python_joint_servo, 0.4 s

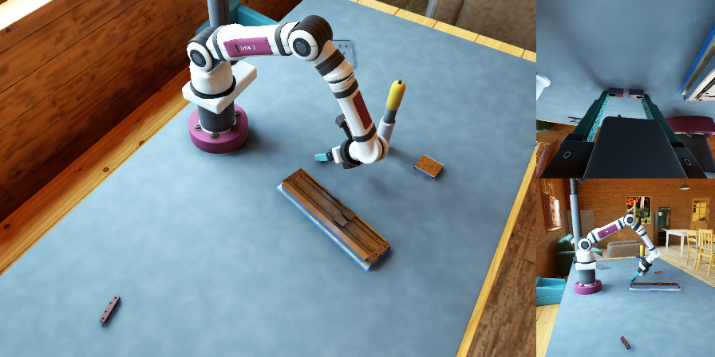R joints 0 58 90 0 81 -4, 317 88 17, -53 36 -77, -57 -82 0, 61. Camera 606 -670 946, -33 51 -80, 84 55 0
arm.servo_j([0.000, 1.012, 1.565, -0.006, 1.419, -0.074])
arm.gripper.move(0.061)

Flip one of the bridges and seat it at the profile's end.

arm.servo_j([0.000, 0.998, 1.571, -0.010, 1.426, -0.074])
arm.gripper.move(0.051)
